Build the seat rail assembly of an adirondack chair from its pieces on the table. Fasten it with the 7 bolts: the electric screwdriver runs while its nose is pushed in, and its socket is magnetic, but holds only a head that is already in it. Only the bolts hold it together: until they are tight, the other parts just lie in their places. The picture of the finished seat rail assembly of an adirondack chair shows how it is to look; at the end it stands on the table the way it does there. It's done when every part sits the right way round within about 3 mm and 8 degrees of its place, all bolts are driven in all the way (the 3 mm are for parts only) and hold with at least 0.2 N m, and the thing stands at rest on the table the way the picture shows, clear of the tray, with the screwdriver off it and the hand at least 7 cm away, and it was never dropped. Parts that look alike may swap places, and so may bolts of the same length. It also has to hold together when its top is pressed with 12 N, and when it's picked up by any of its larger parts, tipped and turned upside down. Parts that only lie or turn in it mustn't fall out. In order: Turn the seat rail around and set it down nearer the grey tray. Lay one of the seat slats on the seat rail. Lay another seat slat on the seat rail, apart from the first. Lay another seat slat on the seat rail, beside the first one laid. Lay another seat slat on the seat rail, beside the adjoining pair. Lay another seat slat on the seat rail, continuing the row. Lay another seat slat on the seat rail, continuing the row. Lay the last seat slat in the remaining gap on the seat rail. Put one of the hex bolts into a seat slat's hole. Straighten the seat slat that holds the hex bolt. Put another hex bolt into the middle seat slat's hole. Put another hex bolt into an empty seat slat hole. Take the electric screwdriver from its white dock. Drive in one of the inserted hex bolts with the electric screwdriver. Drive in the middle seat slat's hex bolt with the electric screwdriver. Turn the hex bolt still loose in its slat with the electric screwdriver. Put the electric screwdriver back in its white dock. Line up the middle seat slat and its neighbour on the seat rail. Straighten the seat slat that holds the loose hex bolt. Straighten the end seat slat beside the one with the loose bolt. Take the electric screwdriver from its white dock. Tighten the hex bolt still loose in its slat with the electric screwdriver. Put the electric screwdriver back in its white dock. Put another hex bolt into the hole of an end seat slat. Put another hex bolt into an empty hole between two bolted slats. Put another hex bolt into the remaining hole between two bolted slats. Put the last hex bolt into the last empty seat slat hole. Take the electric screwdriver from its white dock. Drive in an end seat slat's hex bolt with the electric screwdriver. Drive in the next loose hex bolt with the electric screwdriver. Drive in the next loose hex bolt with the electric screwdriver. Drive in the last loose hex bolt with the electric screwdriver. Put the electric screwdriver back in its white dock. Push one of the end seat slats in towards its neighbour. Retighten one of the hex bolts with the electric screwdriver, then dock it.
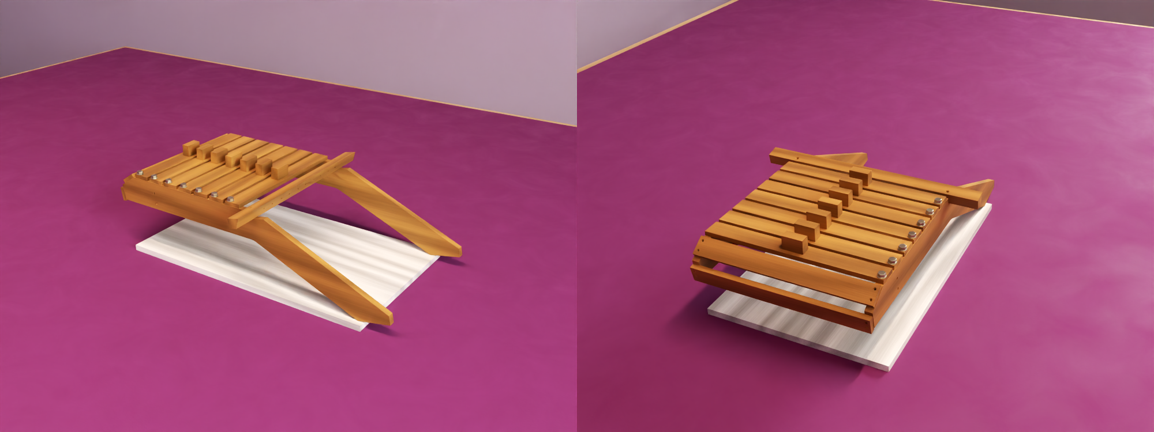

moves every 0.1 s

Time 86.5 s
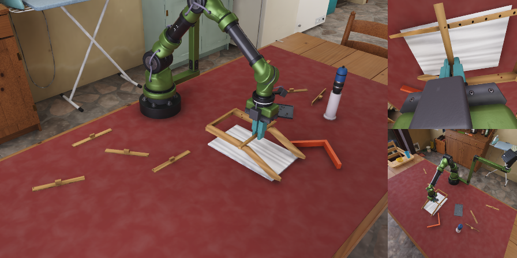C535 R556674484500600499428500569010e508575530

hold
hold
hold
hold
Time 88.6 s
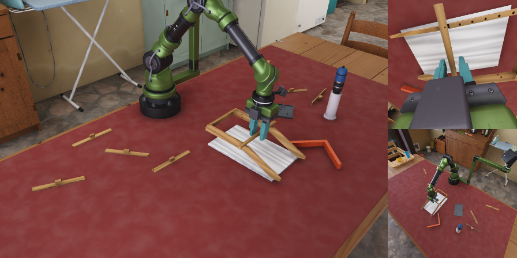C535 R555673484500600499428500569030e508575530

R500486505
R500481511501500499500
R501478522502499498500
R502477532503499497490
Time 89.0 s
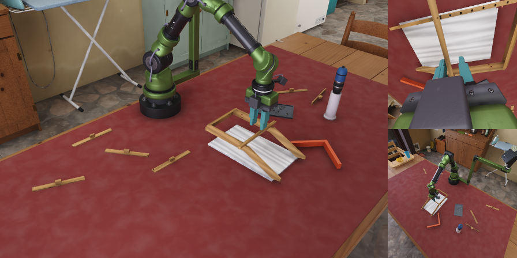C535 R556664491502600501427501569030e504571534

R505479541504499497500
R508483546505499497500
R513487549505499496500
R518490550504499496500
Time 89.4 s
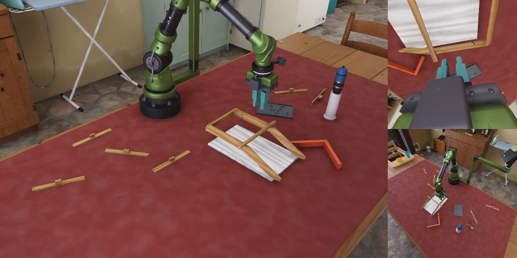C535 R560658510508599507427501568020e497566542

R523493548504499496500
R527497547505498496500
R529501546505498496500
R529505545505499496500
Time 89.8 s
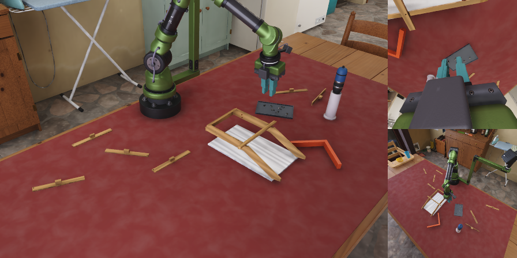C535 R572657531513598514425501566020e498565546

R530507542505499496500
R532508540504499496500
R534509539504499496500
R537509538505499496500
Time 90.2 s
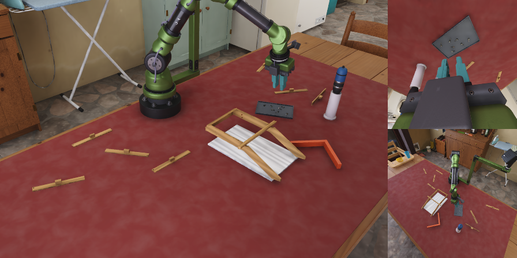C535 R584660546518597519424501565020e506569548

R539510536505499496500
R539511535505499495500
R539511531505499495500
R540512528505499496500
